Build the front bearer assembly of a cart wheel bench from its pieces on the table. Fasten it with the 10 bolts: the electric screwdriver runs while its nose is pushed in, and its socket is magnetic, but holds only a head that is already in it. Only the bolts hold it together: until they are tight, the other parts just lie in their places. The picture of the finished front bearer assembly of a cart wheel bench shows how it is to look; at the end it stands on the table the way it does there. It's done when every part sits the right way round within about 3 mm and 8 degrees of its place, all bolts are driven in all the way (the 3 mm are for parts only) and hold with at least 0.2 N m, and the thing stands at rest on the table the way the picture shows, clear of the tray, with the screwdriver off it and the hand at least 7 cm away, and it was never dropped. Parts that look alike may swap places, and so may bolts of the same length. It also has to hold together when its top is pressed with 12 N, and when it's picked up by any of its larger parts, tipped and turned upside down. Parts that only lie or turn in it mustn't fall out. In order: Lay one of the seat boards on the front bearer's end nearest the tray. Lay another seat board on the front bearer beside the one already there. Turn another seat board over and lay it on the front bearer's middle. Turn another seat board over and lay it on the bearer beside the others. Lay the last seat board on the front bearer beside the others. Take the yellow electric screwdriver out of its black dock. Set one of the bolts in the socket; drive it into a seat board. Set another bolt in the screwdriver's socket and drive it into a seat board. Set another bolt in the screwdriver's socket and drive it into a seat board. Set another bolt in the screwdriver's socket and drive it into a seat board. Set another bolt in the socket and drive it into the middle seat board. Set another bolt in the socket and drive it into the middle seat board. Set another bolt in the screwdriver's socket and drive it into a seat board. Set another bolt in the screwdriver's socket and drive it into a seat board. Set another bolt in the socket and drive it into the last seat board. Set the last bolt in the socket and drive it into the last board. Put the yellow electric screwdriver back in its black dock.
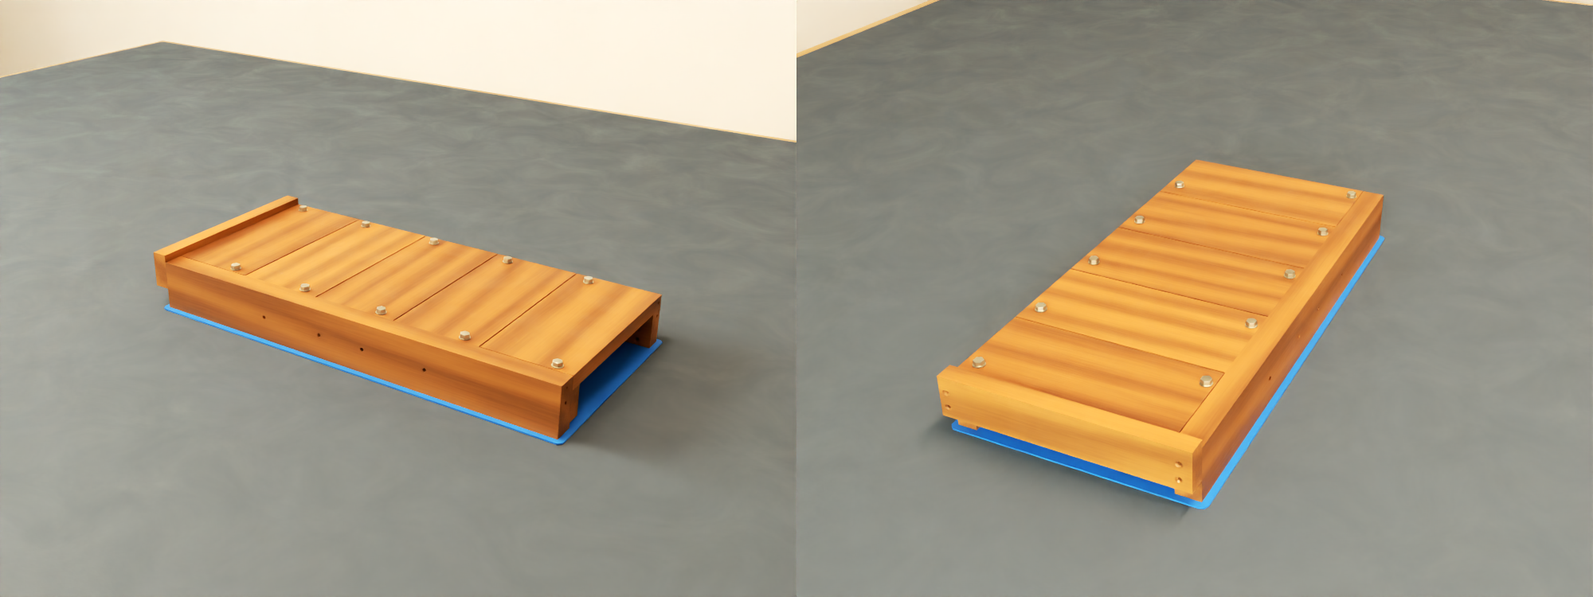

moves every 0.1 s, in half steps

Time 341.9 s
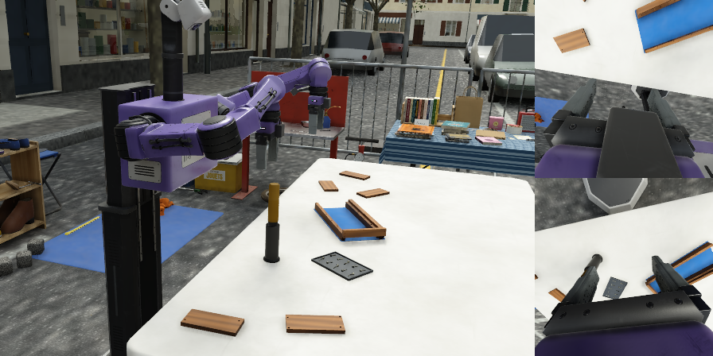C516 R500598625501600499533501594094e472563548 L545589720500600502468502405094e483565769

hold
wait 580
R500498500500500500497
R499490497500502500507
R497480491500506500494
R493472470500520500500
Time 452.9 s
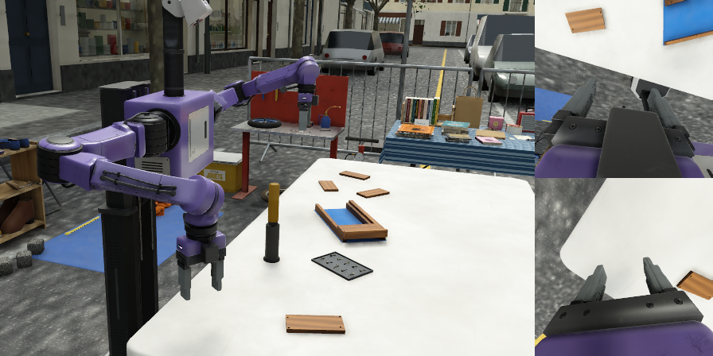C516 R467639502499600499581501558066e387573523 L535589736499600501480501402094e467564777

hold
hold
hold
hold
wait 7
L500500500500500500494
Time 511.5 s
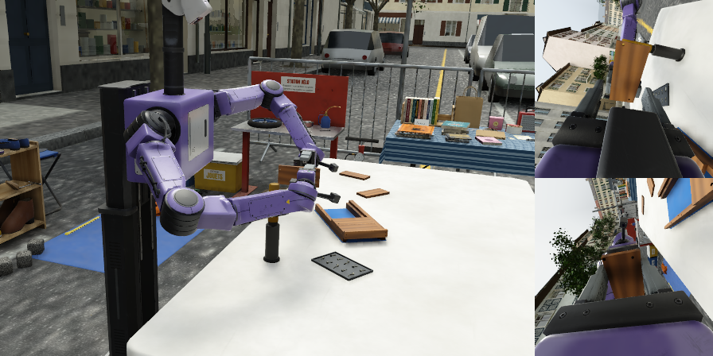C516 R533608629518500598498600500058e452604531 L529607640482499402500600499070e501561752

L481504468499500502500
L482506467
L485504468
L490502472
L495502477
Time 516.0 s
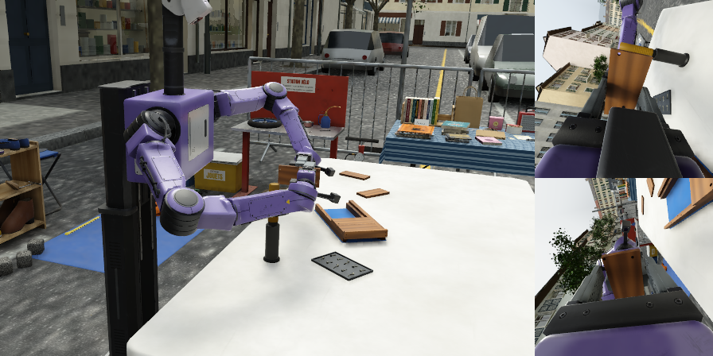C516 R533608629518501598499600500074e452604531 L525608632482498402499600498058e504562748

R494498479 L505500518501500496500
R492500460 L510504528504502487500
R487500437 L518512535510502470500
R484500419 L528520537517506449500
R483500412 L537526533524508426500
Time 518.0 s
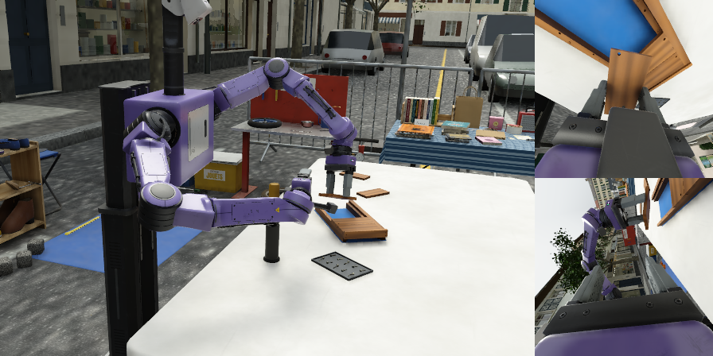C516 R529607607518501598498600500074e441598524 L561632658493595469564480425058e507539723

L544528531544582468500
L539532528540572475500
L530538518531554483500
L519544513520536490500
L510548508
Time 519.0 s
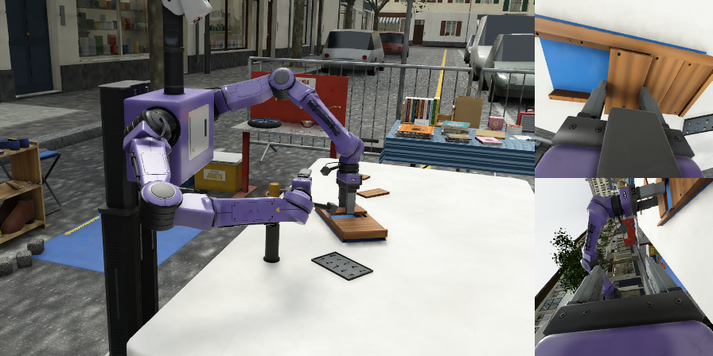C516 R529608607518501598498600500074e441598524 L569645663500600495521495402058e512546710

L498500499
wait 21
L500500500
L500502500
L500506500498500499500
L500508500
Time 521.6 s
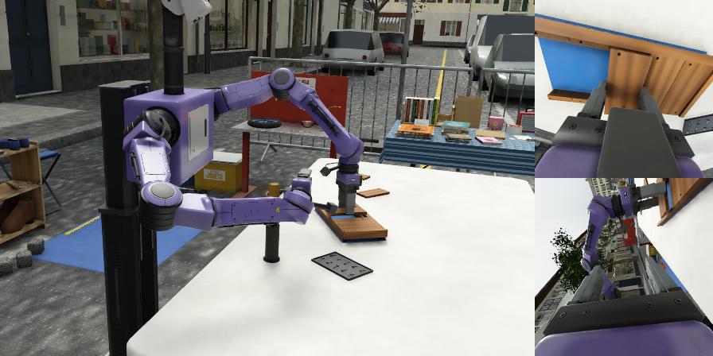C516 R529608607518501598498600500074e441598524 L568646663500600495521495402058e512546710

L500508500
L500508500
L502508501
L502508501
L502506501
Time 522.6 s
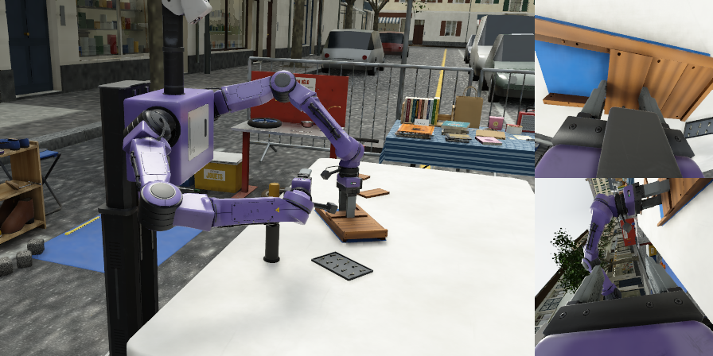C516 R529608607518501598498600500074e441598524 L569649662500600494521494402058e513548710

L502504501
L502504501
hold
L502504501
hold
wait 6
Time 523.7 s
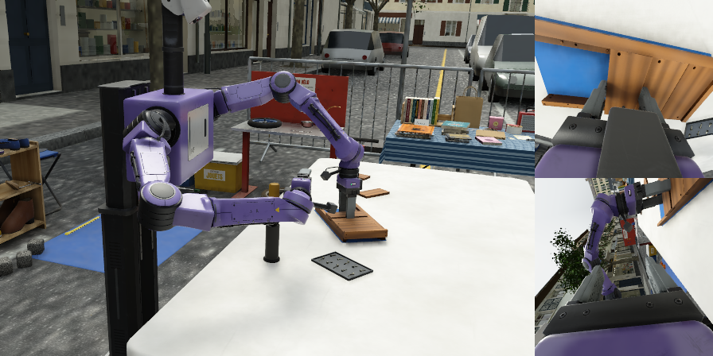C516 R529607607518501598498600500074e441598524 L569649662500600494521494402058e513549710

L502502501500500500515
L502502501500500500508
hold
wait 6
L498498499
L498492499
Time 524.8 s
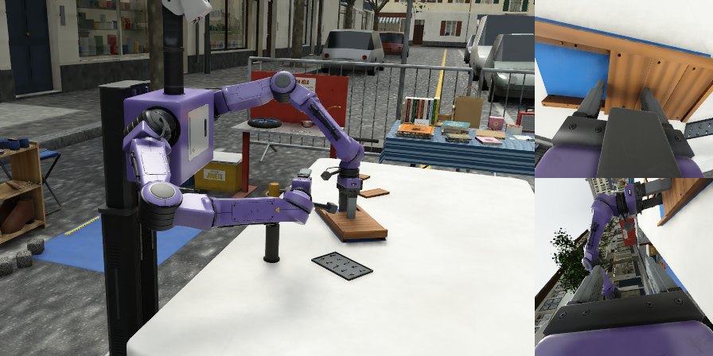C516 R529608607518501598498600500074e441598524 L569649662500600494521494402066e513549710

L494480498502500501500
L492468498504500501500
L490456499508500501500
L490452499510500501500
L490456499510500501500
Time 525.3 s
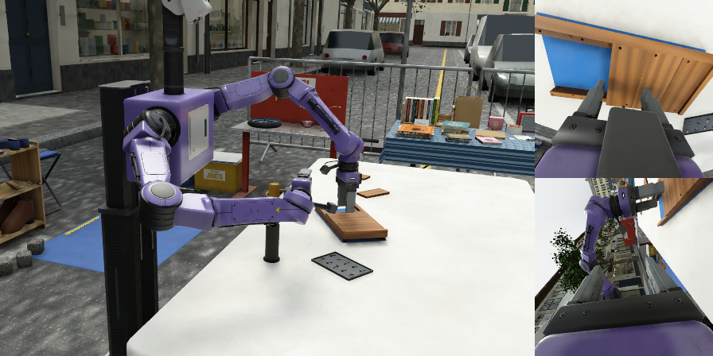C516 R529607607518501598498600500074e441598524 L568643662500600498521498402066e511544709

L492468499508500502500
L494482498
L496492499
hold
hold
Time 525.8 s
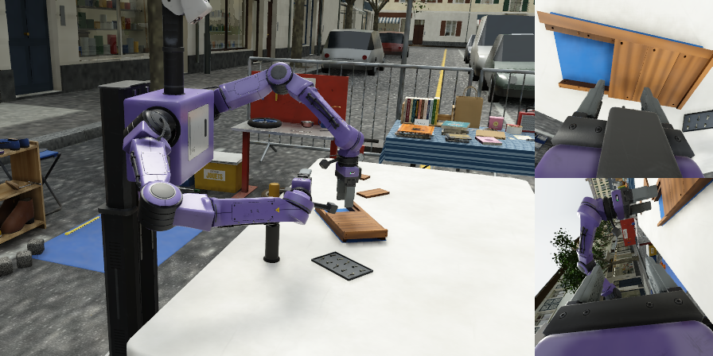C516 R529608607518501598498600500074e441598524 L567638662499600501521501402066e510541707

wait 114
R500492500
R500480500
R498454499
R498424499
R501396498
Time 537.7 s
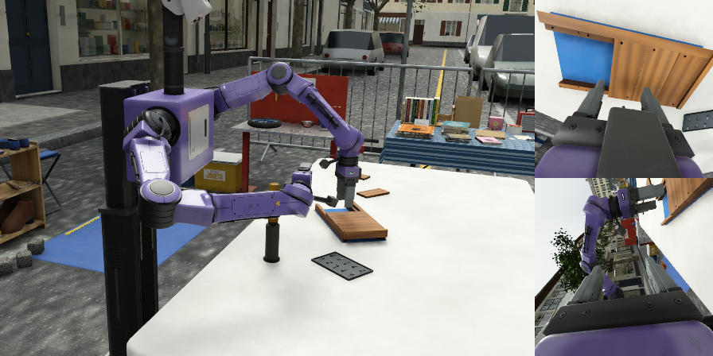C516 R529601607518500598498600500074e441595523 L567638662499600501521501402066e510541707

R500380500
R502372501
R502368501
R503368499
R500370500
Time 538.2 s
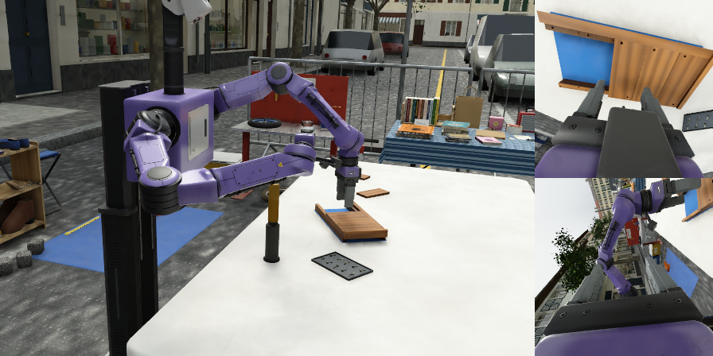C516 R529574607518501598498600499074e443587521 L567638662499600501521501402066e510541707

R500374500
R499380497e522472503
R499396497 Le502504507
R499424497
R500452500
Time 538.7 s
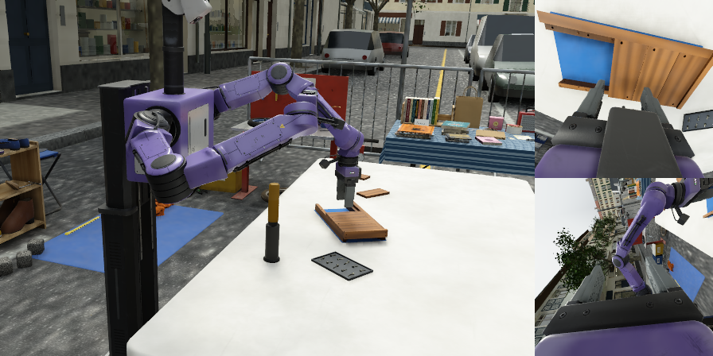C516 R529550607518501598498600500074e448580521 L567638662499600501521501402066e511542708

R500476500
hold
hold
hold
hold
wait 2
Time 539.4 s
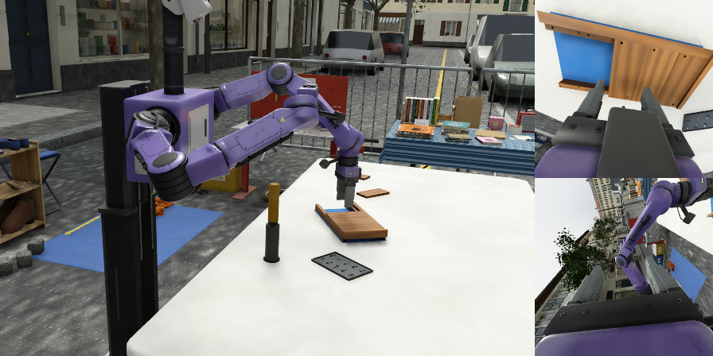C516 R530547607518500598498600500074e449580521 L567638662499600501521501402066e511542708

R501500503 L499500504 B500500504
R504500508501498498500 L499500510500498500500 B500500510
R506500519500496500500 L498500525500496500500 B500500519
R510500528500494500500 L499500535500492500500 B500500526
R512500535500492500500 L496500545500492500500 B500500533
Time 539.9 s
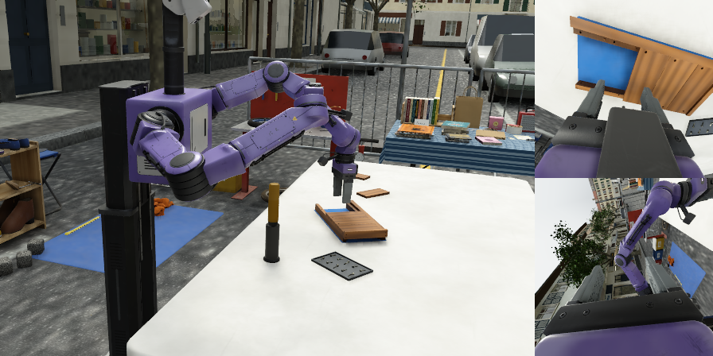C516 R533547617510500599499600500074e457580524 L565638675499600501530501405066e507541715

R511500537500492500500 L494500544500492500500 B500500540
R507500536500492500500 L492500544500492500500 B500500547
R506498533500492500500 L491498541500492500500 B500500553
R504500533500492500500 L487500540500492500500 B500500558
R502500532500494500500 L486500537500492500500 B500500564
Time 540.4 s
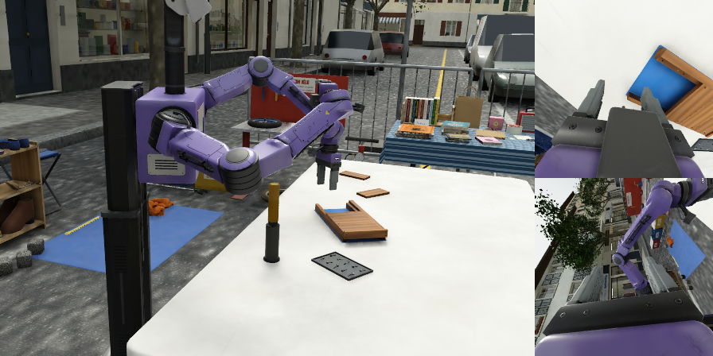C516 R538548647485500599499600500074e485580540 L555638712499600501552501415066e492538735

R501500530500494500500 L487500534500494500500 B500500569
R499498529500494500500 L486500531500494500500 B500500573
R498498525 L485500527500494500500 B500500577
R495500522500496500500 L484498522 B500500580
R494500517500496500500 L484498518500496500500e486500517 B500500582
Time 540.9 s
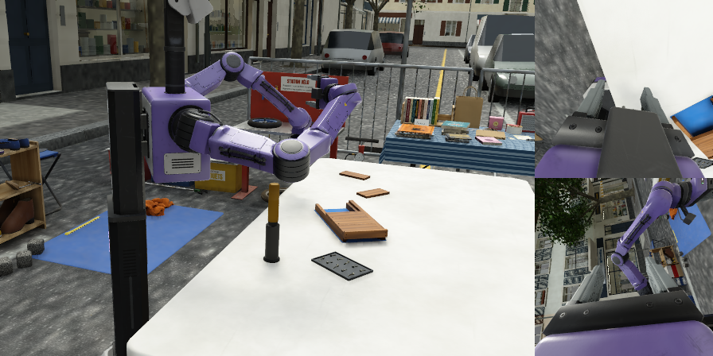C516 R533548687454500589499600499074e516580568 L528638753499600500577501436066e462536756

R493500515 L485498514500496500500 B500500584
R494500511500498500500 L488500511 B500500585
R495498509500498500500 L491500508 B500500586
R496498505 L494500504500498500500 B500500585
B500500584
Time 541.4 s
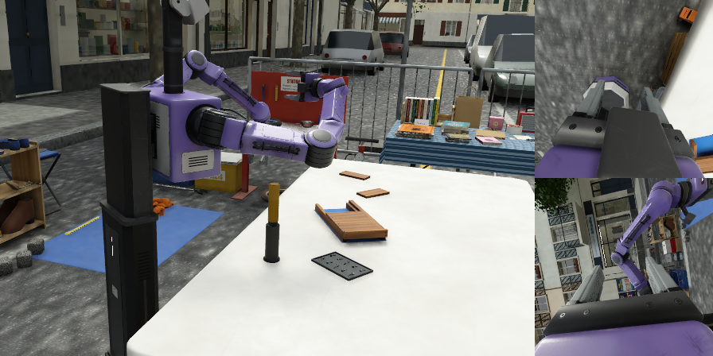C516 R514548724427500569499600499074e537580607 L488638785499600500594501465066e425536767

R501500498 L500498500 B500500583
R502500494 L503498497500502500500 B500500581
R504500493500502500500 L508498496 B500500578
R508498490 L513500494 B500500573
R510498489500504500500 L519500494500504500500 B500500569
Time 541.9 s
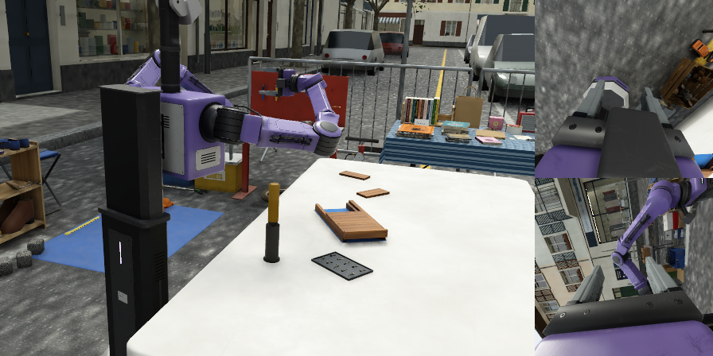C516 R490547749411500546500600499074e545580644 L448638800499600499600501493066e391536765

R515498486500504500500 L523500493 B500500565
R517500487500506500500 L525500494500506500500 B500500560
R520500485500506500500 L527500494500506500500 B500500553
R521500486500506500500 L533498494500506500500 B500500547
R526500483500506500500 L537498495500506500500 B500500541
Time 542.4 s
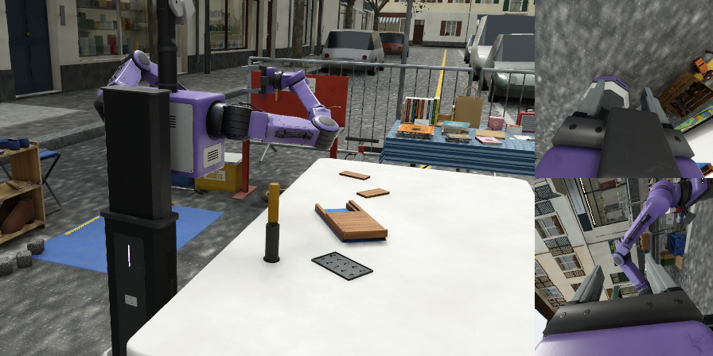C516 R473547760405500531500600498074e545580667 L423638803499600499600501509066e371538758

R528500484500508500500 L539498496500506500500 B500500534
R530500485500508500500 L539500496500508500500 B500500526
R531500483500508500500 L543500497500508500500 B500500519
R533500482500508500500 L545500498502508501500 B500500512
R533500482500508500500 L545500498502508501500 B501500505
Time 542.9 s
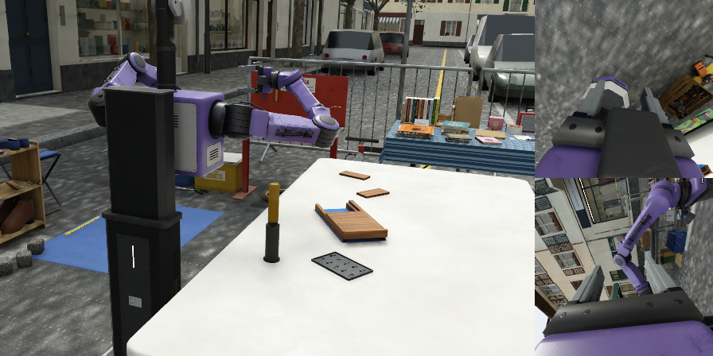C516 R471547761404500529500600498074e546580672 L420638804499600499599501511066e368540754

R531500483500508500500 L544500495500508500500 B507500501
R525500487 L537498497500508500500 B519500500
R516502497500504500500 L523502501e509510503 B531500501
B542500503
L502506507 B552500504
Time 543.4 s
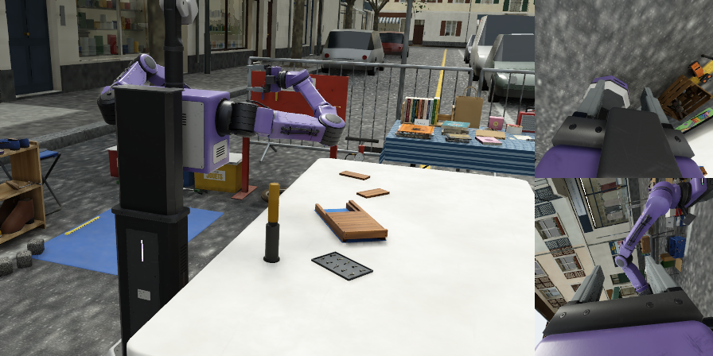C516 R479547773405500532500600499074e552580678 L430638817499600499600501508066e376542765

R498502506500498500500 L497502503 B559500504
B563500504
R499500502 L497500501500498500500 B565500505
R497500501 L497500501 B565500505
B562500505
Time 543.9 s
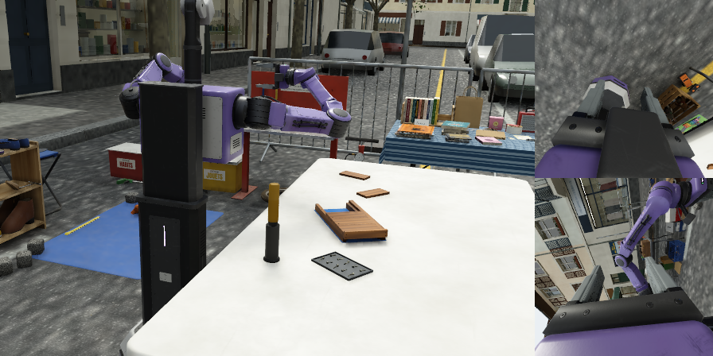C516 R488548807405500530500600499074e562580713 L438638850499600499600501510066e384541796

B556500505
B548500504
B538500503
R501496492 L501496496 B526500502
L503496497 B514500501
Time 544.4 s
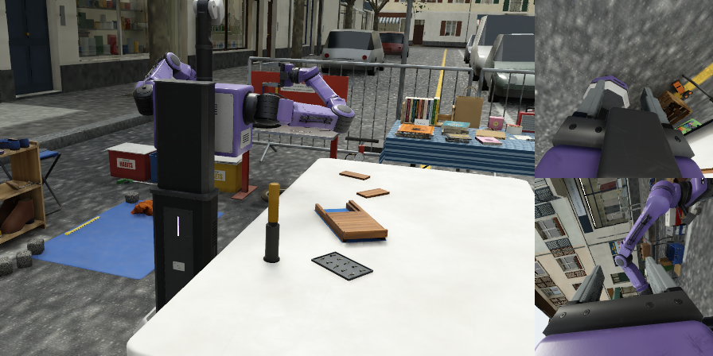C516 R493548828404500529500600498074e569580737 L442639870499600499599501511066e390541818

R501496490500502500500 L504496495500502500500
R503496491 L506496496
hold
L504500499
hold
